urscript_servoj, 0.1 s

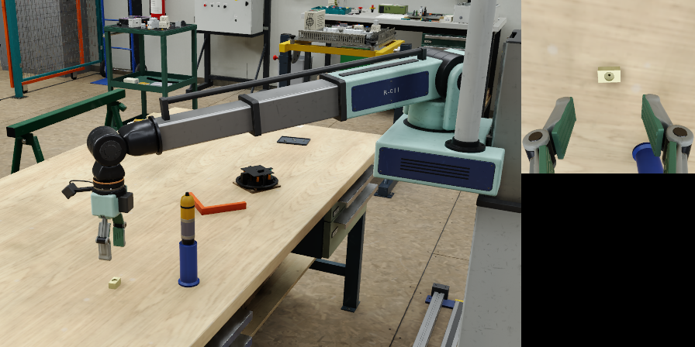R joints -49 84 192 191 0 -83 38, 602 630 854, 0 0 -100, 19 -98 0, 58. Torso joints 685. Base. Camera -197 1681 1488, 38 -86 -34, -91 -41 2
servoj([-0.8514, 1.4589, 0.192, 0.191, 0.0015, -1.4559, 0.6609])
rq_move(101)
set_torso([0.685])
set_base([0.000, 0.000, 0.0000])

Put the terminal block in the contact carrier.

servoj([-0.8514, 1.4329, 0.193, 0.193, 0.0016, -1.4301, 0.6608])
